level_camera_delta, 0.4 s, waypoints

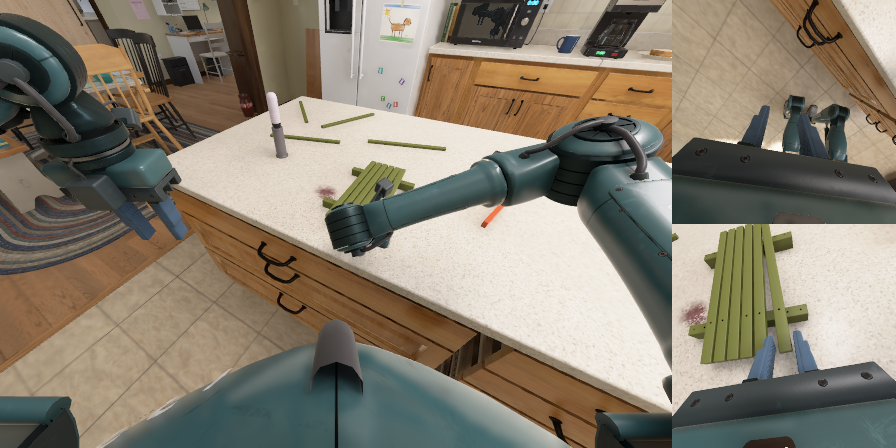R 86 382 372, 32 67 66, 90 0 -44, 26. L -264 246 234, 0 100 0, 100 0 0, 40. Base. Head 0 45. Camera 423, 0 71 71, 100 0 0

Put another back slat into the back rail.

R500494500500500500496 L500500500 E499500
